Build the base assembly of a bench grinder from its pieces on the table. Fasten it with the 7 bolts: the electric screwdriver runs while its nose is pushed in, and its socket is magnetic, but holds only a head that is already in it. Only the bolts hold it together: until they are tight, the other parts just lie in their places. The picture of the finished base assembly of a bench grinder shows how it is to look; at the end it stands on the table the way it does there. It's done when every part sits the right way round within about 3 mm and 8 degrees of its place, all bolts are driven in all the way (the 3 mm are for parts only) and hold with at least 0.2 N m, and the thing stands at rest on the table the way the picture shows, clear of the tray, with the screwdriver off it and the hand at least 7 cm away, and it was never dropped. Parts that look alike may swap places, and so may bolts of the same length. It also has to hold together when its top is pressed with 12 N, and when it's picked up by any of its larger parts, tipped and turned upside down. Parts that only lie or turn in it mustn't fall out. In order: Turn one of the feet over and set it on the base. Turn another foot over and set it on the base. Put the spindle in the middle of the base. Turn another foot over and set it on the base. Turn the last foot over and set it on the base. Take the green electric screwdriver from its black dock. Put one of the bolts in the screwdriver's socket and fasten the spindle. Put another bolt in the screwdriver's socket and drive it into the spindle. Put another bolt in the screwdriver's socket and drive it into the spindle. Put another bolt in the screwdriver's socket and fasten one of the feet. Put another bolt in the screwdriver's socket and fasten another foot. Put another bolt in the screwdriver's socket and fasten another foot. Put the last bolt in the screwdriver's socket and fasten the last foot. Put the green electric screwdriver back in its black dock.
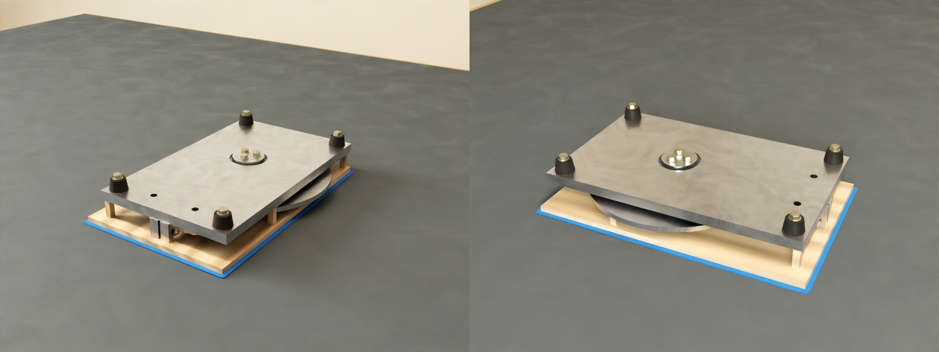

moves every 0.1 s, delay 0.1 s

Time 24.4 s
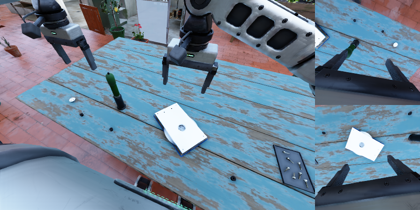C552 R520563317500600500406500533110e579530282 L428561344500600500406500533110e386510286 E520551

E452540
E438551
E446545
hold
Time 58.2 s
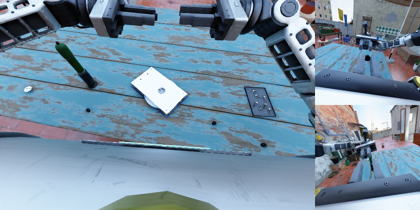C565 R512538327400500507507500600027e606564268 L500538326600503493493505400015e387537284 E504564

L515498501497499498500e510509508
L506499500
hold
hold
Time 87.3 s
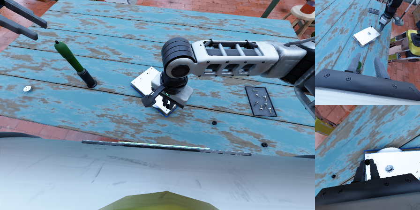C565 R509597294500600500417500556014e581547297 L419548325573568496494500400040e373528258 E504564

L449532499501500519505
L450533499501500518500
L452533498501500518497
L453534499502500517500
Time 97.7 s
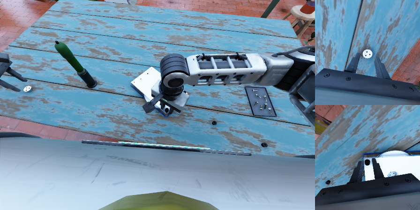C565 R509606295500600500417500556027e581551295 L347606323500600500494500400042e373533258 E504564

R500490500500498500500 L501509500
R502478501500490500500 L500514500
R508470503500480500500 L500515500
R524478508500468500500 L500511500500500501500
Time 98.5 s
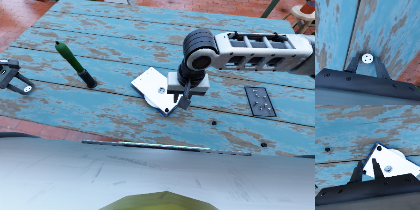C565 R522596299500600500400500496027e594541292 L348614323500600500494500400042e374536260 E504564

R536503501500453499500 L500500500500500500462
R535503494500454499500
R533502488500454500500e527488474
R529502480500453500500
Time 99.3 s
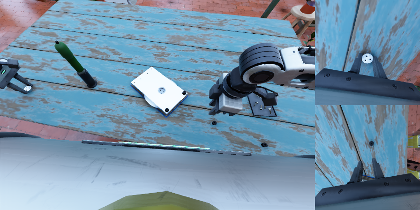C565 R551597289500600500486500401027e619532268 L348613323500600500494500400030e374536260 E504564

R511524486500473500500
R504520494499485500500
R501512498
hold
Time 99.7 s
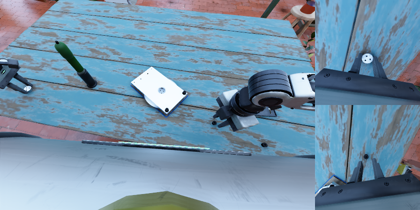C565 R556605282500600500528500404027e623534260 L348613323500600500494500400030e374536260 E504564

hold
R500500500
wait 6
L500498500
L500494501
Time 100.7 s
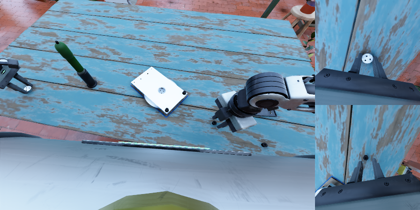C565 R556607282500600500528500404027e623535260 L348613323500600500494500400030e374536260 E504564

L501487500500502500500
L503476498500507500500
L509469494500513500500
L525474487500519499500
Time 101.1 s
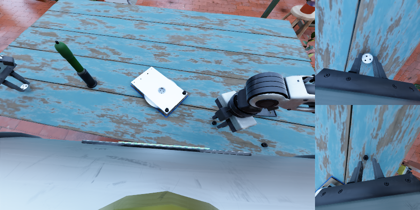C565 R557607282500600500528500404027e623534260 L348607323499600500489500401030e373533258 E504564

L539483481500525499500
L546490478500529500500
L548493477500531500500
L548494477499534499500
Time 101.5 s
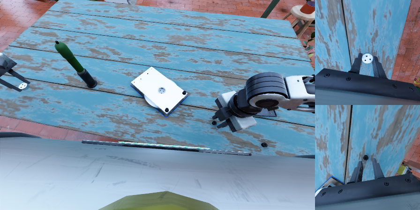C565 R556607282500600500528500404027e623535260 L363599316499600501455500411030e370524247 E504564

L548495476499536499500
L548496477499538499500
L548497478499540499500
L549497479500542499500
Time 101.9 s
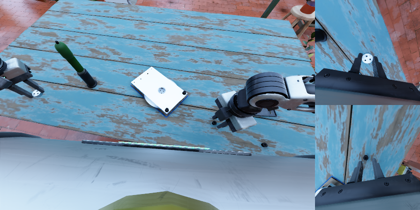C565 R556607282500600500528500404027e623535260 L384596306499600500416500446030e370516240 E504564

L549496481500543499500
L550496484500544500500
L551496488499545500500
L551495492499545500500
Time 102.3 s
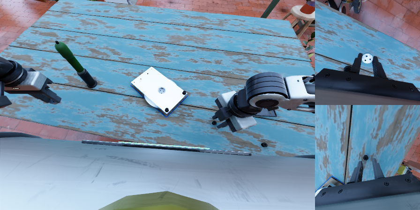C565 R556607282500600500528500404027e623535260 L406595298500600501400500508030e370516239 E504564

L551495495500544500500
L553496498500544499500
L553496501500545499500e513540546
Re499497502 L553496505500545500500
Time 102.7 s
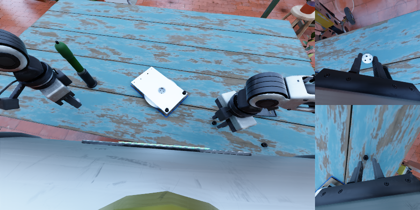C565 R556606282500600500528500404027e623535260 L431592295500600500434500575030e373533257 E504564

L552496508500544500500
L551497512500544500500
L550498514500543500500
L550498516500541500500
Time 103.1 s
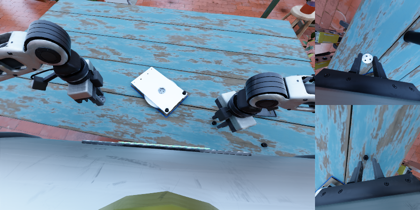C565 R557607282500600500528500404027e623534260 L451591299500600500488500599030e383545275 E504564

L550499516500540499500e545508543
L550498518500539499500e545498539
L549498519501537499500
L549499519501534499500
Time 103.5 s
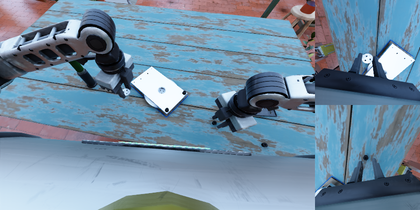C565 R556607282500600500528500404027e623534260 L473590306500600499547501588030e403549295 E504564

L548500519500532500500
L547501520500530500500
L544505519501526499500
L533514514501521499500
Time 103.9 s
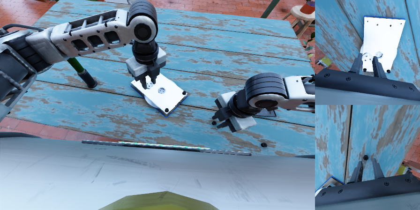C565 R556607282500600500528500404027e623534260 L494590315499600499583501555030e423548306 E504564

L521520509500515499500
L509519504500508499500
L502513501
hold
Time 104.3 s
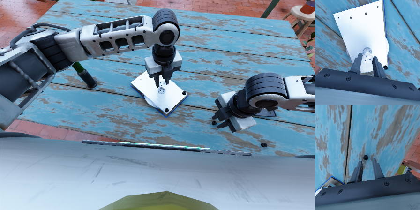C565 R556607282500600500528500404027e623534260 L504598319500600500594500534030e433550307 E504564

L500501499500500500500
L500500500
hold
hold
hold
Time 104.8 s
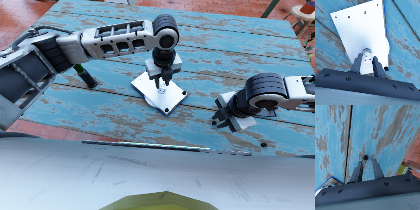C565 R557607282500600500528500404027e623534260 L504599319500600500594500534030e433550307 E504564

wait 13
L500501499
L500503499
L500507500500501500500
L500511500
L500513500500501500500
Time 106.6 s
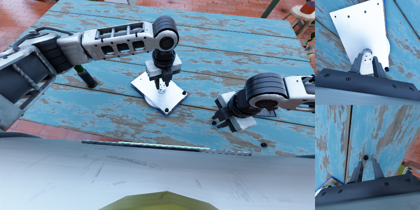C565 R556607282500600500528500404027e623534260 L504600319500600500594500533030e433550307 E504564

L500511499
L500507499
L500503500
hold
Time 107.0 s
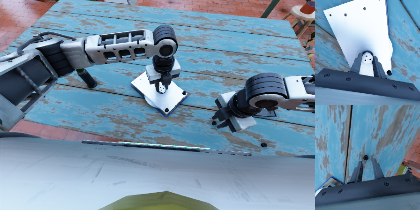C565 R556607282500600500528500404027e623534260 L504605318500600500595500532030e433552306 E504564

hold
L500500500
hold
L500501500
hold
L500502500
L500503500
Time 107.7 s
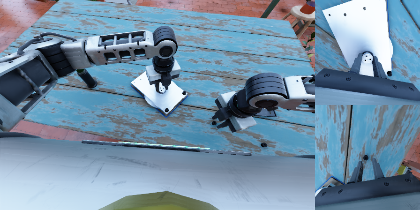C565 R556607282500600500528500404027e623534260 L504605318500600500595500532030e433553306 E504564

L500504500
L500504500
L500504499
L500505499
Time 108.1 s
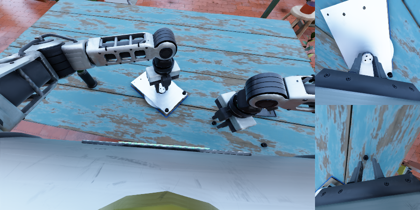C565 R556607282500600500528500404027e623534260 L504607319500600500595500532030e433553306 E504564

L500504500
L500504500
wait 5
L500505499500501500515
L500505499500501500512
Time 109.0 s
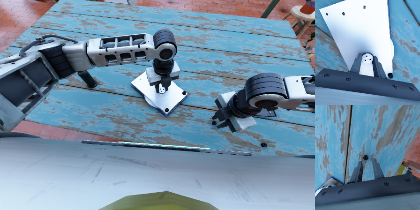C565 R557607282500600500528500404027e623534260 L504607319500600500595500532030e433554306 E504564

L498505499
hold
hold
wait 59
R500503501 L499502500
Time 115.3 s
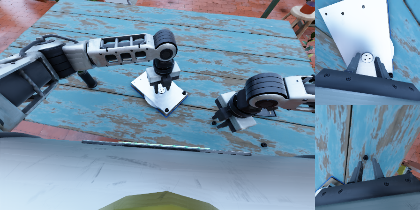C565 R556607282500600500528500404027e623534260 L504607319500600500595500531042e433554306 E504564

R501509503 L499499500500499500503
R501513503 L500489500499493497503
R501514503 L501477500499483493496
R501512502 L500471501497471490500
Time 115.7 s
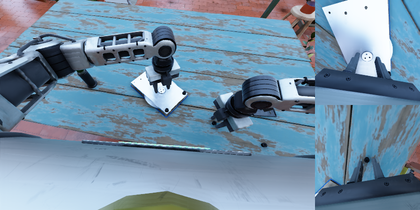C565 R557611283500600500528500404027e623535261 L504604318503600499592497539042e432553306 E504564

R500509500 L499470502495463487500
R500505500 L498472502492459486500
R500502500501500500473 L497475503490458486496
L497479503487459486500e478505489
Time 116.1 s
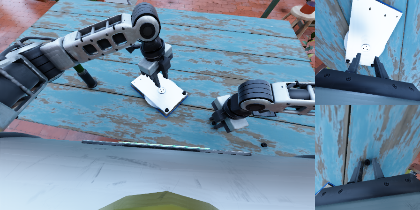C565 R557614283500600500528500404022e622537261 L503591319523597498556488582034e424554303 E504564

L497480503485460486500
L497480503483461486500
L497481503481462486496
L497481503478463486500
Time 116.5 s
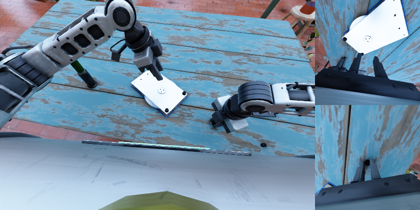C565 R557615283500600500528500404015e622537261 L502582321548588497491509599030e413558297 E504564

L497481503476464487497
L497481503474465487500
L497481504472467487500
L496481504470469487500
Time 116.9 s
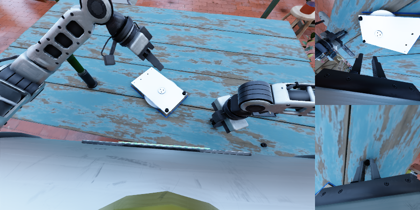C565 R557615283500600500528500404015e622537261 L501574322564576496453544577027e409561292 E504564

L496481504469470487500
L497481503467472487500
L496480503465474487500
L495480504464476487500
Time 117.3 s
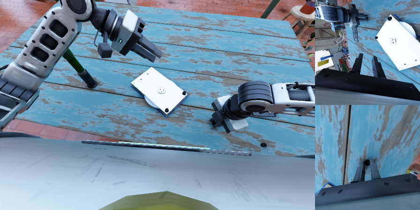C565 R557615283500600500528500404015e622537261 L499566323580559495443579522027e404564287 E504564

L495480504463478487500
L495479504461481488500
L495477504460483488500
L494477503459485488500
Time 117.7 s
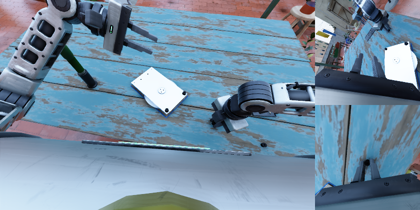C565 R557615283500600500528500404015e622537261 L497556325592539494462582457027e402566282 E504564

L493476503459487488500
L494474504458489488500e493499495
L494472505457492487500
L501476504460495488500
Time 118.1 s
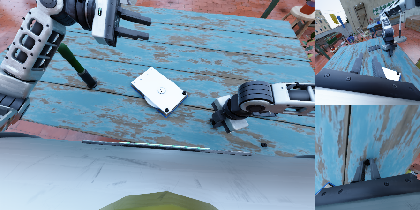C565 R557614283500600500528500404015e622537261 L494545327598517494487544411027e399566279 E504564

L511482502464497490500
R500500500 L516489500474499493500
L513496500488499496500
L507499500
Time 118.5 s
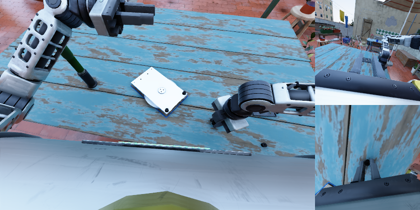C565 R557614283500600500528500404015e622537261 L498538328600501493493500400027e401567280 E504564

L503500499500500500500
hold
hold
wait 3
R500497500
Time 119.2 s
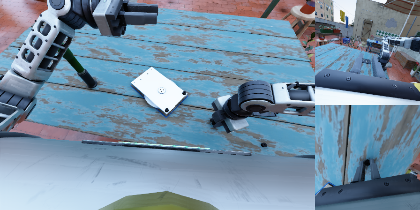C565 R557614283500600500528500404015e622537261 L499538327600500494494500400027e402568281 E504564

R500492500500501500500
R498480500500508503500
R495468501499517507500
R489463508498527513500
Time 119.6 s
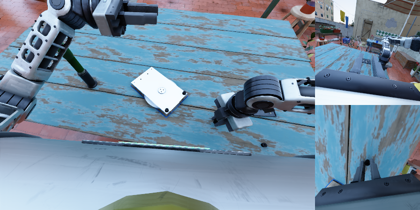C565 R556608283496600501519501402015e623535260 L499538327600500494494500400027e402568281 E504564

R483463517496536517500
R480466521493540519500
R479470521491540519500
R479473520488539519500
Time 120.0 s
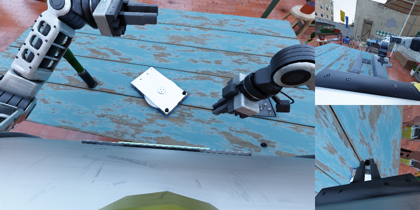C565 R549592290472596501467492406015e626530254 L499538327600500494494500400027e402568281 E504564

R479474519485538520500e501495498
R480474519483537520500
R481474519481535520500
R481474517478533520500
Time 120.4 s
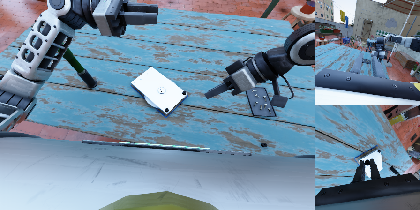C565 R540580299447585503429458443015e626528253 L499538327600500494494500400027e402568281 E504564

R481475516475532520500
R482475517473530520500
R483475518471528521500
R483475517469526521500
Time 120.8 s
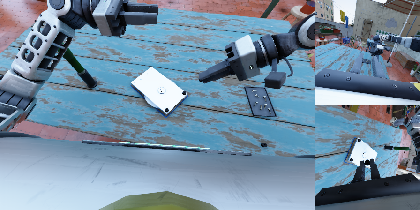C565 R531568307423563504437423509015e626529255 L499538327600500494494500400027e402568281 E504564

R484475517468524520500e497500508
R484473518467521520500
R484471519465519521500
R484471519463516521500
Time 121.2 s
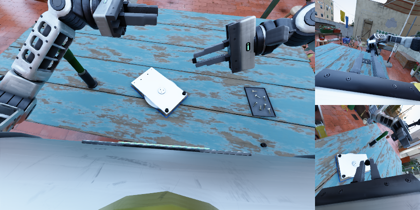C565 R525558314410543505468425558015e624530258 L499539327600500494494500400027e402568281 E504564

R484470519463514521500e492514514
R481469520462511521500e489523517
R479467521462508521500e484528520
R474472519466505519500e480529521
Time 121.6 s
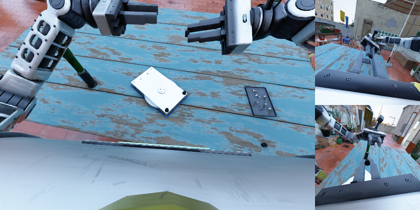C565 R517544323402516506500466594015e621535265 L499538327600500494494500400027e402568281 E504564

R472480514473503515500e479527520
R477489507484501509500
R487496502e491510507
R495499499499500501500
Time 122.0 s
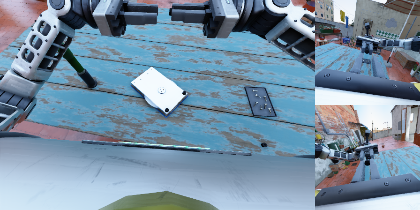C565 R507537328400500507507500600015e612547273 L499538327600500494494500400027e402568281 E504564

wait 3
R500500500
hold
hold
L501500500
L506499500
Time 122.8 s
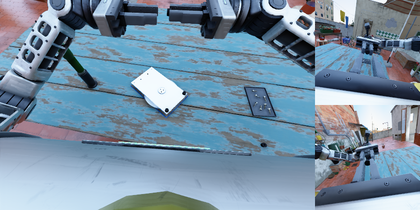C565 R506537327400500507507500600015e612548273 L499538327600500494494500400027e402568281 E504564

L510498500
L513497500
L514497500
L511498500
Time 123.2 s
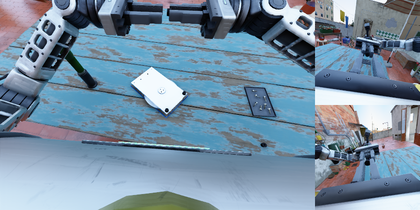C565 R506537327400500507507500600015e612548273 L503538328600500494494500400027e404568283 E504564

L506499500
hold
hold
L500500500500500500473
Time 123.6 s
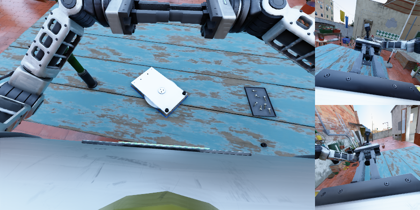C565 R506537327400500507507500600015e612548273 L506537327600500494494500400027e406568284 E504564

hold
hold
hold
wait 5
R500500500500500500514
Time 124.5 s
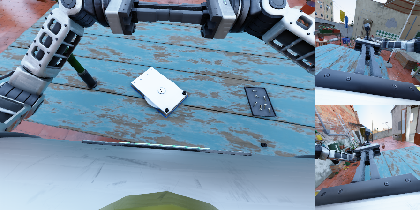C565 R506537327400500507507500600015e612548273 L506537327600500494494500400014e406568284 E504564

R500500500500500500512
hold
hold
hold
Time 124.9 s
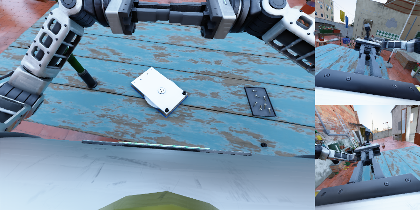C565 R506537327400500507507500600027e612548273 L506537327600500494494500400014e406568284 E504564

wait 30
R502500500 L498500500
R506500500e502503496 L495500500
R518501499503500498500e506505489 L486501501501500503500
R530503497507500495500e510505482 L476503501503500507500
R538510492512499490500 L470514501507501515500
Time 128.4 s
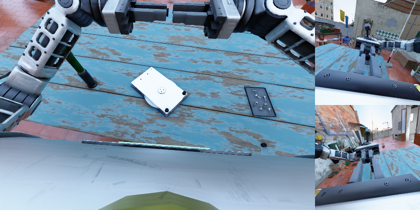C565 R510537327400501507507499600027e613549271 L503537328600502494494500400014e404567283 E504564

R542518487518498487500 L470531501510502525500
R544524484522497484500 L475545501513503533500
R545528484524495482500 L481552500514505537500
R545530484526492480500 L482553500514507539500
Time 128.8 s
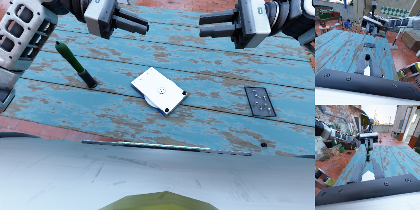C565 R530545322402520507500469595027e623544256 L490552328590543494487514402014e394555284 E504564

R545531483527490479500 L480552501513508539500
R543530480528487477500 L478550501511510539500
R543529478528484476500 L477549501510511539500
R542529476527481476500 L476548502509511538500
